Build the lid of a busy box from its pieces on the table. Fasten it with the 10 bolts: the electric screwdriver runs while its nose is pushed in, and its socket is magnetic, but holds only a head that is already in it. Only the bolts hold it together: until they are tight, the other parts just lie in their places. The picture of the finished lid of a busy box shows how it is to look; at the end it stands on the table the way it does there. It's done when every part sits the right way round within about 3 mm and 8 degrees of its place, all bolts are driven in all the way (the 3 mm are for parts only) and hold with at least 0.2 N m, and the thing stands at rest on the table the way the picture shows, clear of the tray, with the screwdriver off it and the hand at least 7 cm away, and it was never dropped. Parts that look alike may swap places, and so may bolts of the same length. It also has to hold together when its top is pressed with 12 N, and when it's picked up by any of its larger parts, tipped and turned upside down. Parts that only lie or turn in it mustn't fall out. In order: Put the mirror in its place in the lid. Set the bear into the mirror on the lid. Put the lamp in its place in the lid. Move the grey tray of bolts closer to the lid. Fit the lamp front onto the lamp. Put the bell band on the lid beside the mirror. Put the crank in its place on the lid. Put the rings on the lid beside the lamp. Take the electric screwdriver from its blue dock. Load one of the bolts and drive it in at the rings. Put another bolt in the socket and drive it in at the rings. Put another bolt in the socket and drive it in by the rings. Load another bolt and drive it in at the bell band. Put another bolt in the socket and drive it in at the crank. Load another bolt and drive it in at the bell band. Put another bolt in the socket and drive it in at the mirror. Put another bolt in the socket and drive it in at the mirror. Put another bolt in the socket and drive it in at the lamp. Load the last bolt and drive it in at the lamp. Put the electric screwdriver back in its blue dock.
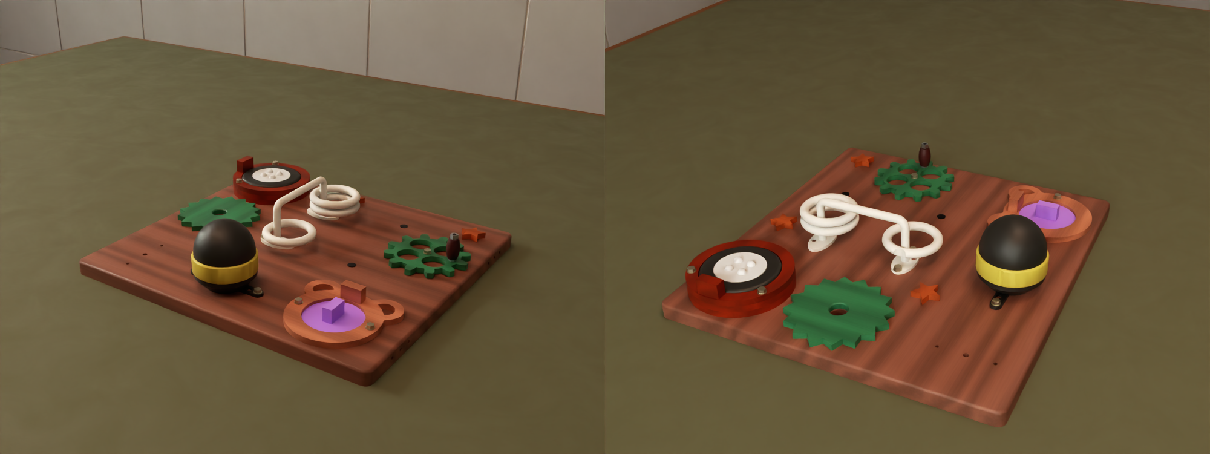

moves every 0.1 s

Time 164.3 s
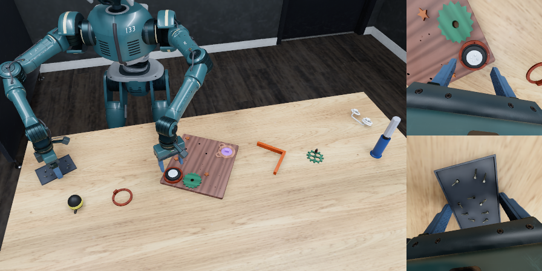C546 R343764459495600501558503419096e304683516 L466747446503600501412503452070e495667510

hold
hold
hold
hold
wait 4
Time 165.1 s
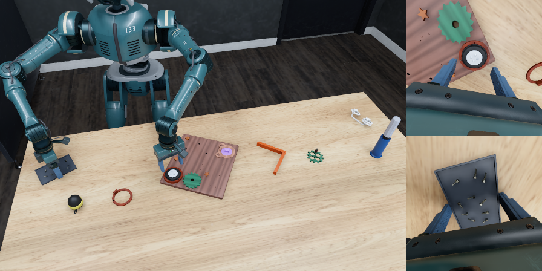C546 R343764459495600501558503419096e304683516 L466747446503600501412503452070e495667510

hold
hold
hold
hold
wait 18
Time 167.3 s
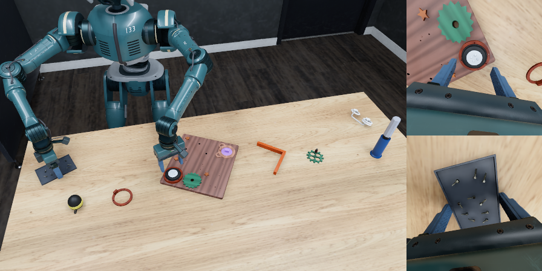C546 R343764459495600501558503419096e304683516 L466747446503600501412503452070e495667510

hold
hold
hold
hold
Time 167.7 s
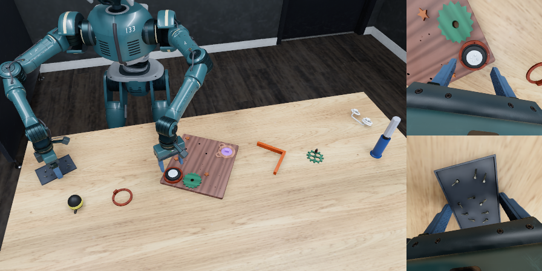C546 R343764459495600501558503419096e304683516 L466747446503600501412503452070e495667510

hold
hold
hold
hold
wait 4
